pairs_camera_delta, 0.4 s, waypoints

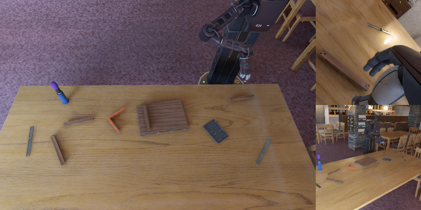R 582 -190 1339, -2 52 85, 21 83 -51, 44, tips 12 11 104, 20 68 106, 5 67 105, -8 34 56, -18 33 50. Base. Camera 1180, 2 -52 -85

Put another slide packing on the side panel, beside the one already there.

position x=+8 y=+34 z=+13 rotation rx=-5.6 ry=+1.0 rz=-0.8 grip=-1 thumb thumb_x=+0 thumb_y=+0 thumb_z=+0 index index_x=+0 index_y=-1 index_z=+0 middle middle_x=+0 middle_y=-1 middle_z=+0 ring ring_x=+0 ring_y=+0 ring_z=+0 little little_x=+0 little_y=+0 little_z=+0 | base forward=+0 left=+0 turn_left=+0.0
